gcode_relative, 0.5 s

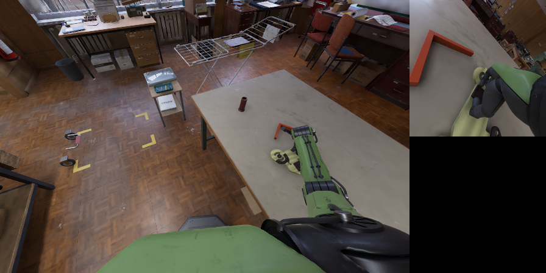R 484 -574 768, -13 -7 -99, 42 -91 1, 19, tips 17 25 107, 17 72 107, 6 45 63, -10 43 56. Base. Head -5 54. Camera 122 -6 1448, 59 -5 -81, -9 -100 0

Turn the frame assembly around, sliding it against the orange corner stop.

G91 G1 X10.0 Y8.8 Z0.7 A-1.8 B3.3 C10.4 S3.8
